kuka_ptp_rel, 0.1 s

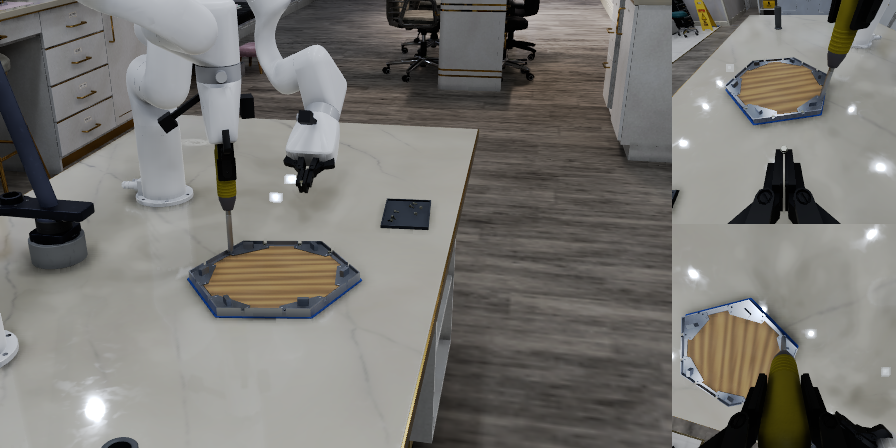R joints 81 4 -25 121 2 56 -151, 317 68 183, 0 0 -100, -45 89 0, 34. L joints -44 11 27 143 57 66 -150, 408 255 93, 0 -85 -53, -100 0 0, 2. Camera 814 -1153 620, -22 89 -39, 97 23 -2

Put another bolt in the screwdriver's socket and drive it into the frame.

R: PTP_REL {A1 0.02, A2 -0.02, A3 0.04, A4 0.10, A5 -0.01, A6 -0.08, A7 0.08}
R: GRIP(0.3)
L: GRIP(0.0)
